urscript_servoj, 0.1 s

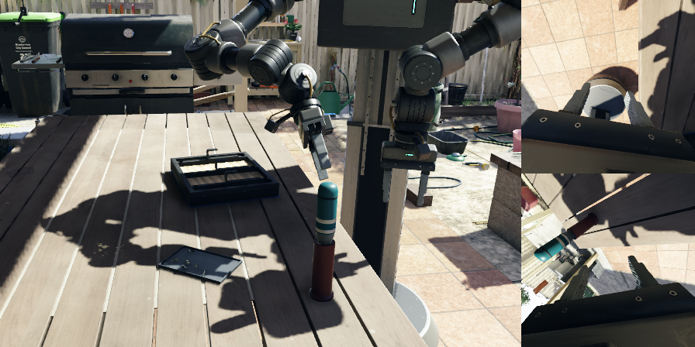R joints 55 27 -72 102 -48 -41 22, 565 -45 189, 47 44 -76, -78 -20 -59, 70. L joints 84 13 -119 91 -60 -7 -5, 491 121 120, 0 0 -100, 12 -99 0, 62. Torso joints 854. Base. Camera 1565 161 543, -89 -31 -34, -33 94 2
servoj([0.9547, 0.4708, -1.2622, 1.7734, -0.8429, -0.7070, 0.3816]) # right
rq_move(94) # right
servoj([1.4600, 0.2206, -2.0685, 1.5916, -1.0478, -0.1231, -0.0853]) # left
rq_move(111) # left
set_torso([0.854])
set_base([0.000, 0.000, 0.0000])

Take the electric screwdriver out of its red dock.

servoj([1.0563, 0.3886, -1.3747, 1.7112, -0.8256, -0.8331, 0.0932]) # right
set_base([0.000, 0.000, -0.0002])
